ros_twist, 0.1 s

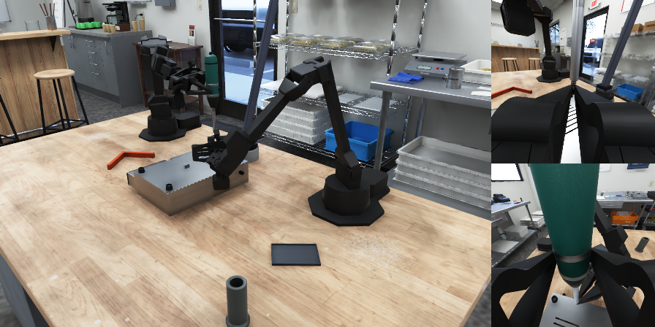R 235 103 321, -23 92 -30, 97 25 1, 37. L 242 113 177, -57 -82 1, -82 57 -1, 2. Camera 943 953 587, -64 -65 -41, -71 71 -2

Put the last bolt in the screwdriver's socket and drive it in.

right_twist: {linear: {x: 0.000, y: 0.000, z: 0.000}, angular: {x: 0.00, y: 0.00, z: 0.00}}
right_gripper: {position: 0.027}
left_twist: {linear: {x: 0.000, y: 0.000, z: 0.000}, angular: {x: 0.05, y: 0.06, z: 0.00}}
left_gripper: {position: 0.000}
